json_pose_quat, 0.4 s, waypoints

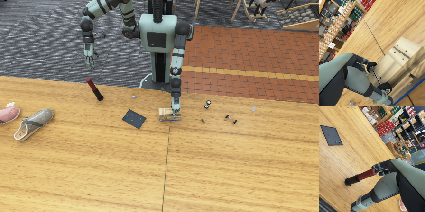R 432 -360 286, 0 0 -100, 100 0 0, 81, tips 13 -10 103, 18 89 104, 3 89 105, -11 90 102. L 626 173 83, 3 1 -100, -98 -18 -3, 60, tips 13 11 103, 12 -88 104, 5 -37 62, -8 -34 55. Base. Camera 1100 144 983, -48 -7 -87, -12 99 -1
{"right": {"position": [0.432, -0.360, 0.286], "rotation": [0.001, -0.707, -0.707, 0.001], "gripper": 0.081, "thumb": [0.013, -0.010, 0.103], "index": [0.018, 0.089, 0.104], "middle": [0.003, 0.089, 0.105], "ring": [-0.011, 0.090, 0.102]}, "left": {"position": [0.626, 0.173, 0.083], "rotation": [0.014, -0.767, 0.641, -0.009], "gripper": 0.060, "thumb": [0.013, 0.011, 0.103], "index": [0.012, -0.088, 0.104], "middle": [0.005, -0.037, 0.062], "ring": [-0.008, -0.034, 0.055]}, "base": [0.000, 0.000, 0.000]}

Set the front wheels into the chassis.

{"left": {"position": [0.625, 0.174, 0.094], "gripper": 0.061, "thumb": [0.013, 0.010, 0.104]}}
